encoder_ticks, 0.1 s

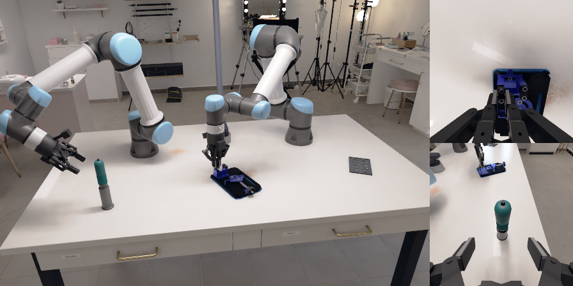R joints -51 18 93 70 63 -152, 520 -603 200, -1 74 -68, 100 1 0, 85. L joints 44 22 103 125 90 68, 384 -76 87, -1 0 -100, -41 91 1, 12. Camera 1625 -210 785, -89 9 -44, 12 99 -3
1466,2248,3111,2846,2761,323,85,2545,2301,3224,3470,3072,2823,12

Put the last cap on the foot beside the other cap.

1466,2248,3111,2846,2761,322,85,2544,2306,3225,3476,3072,2822,0
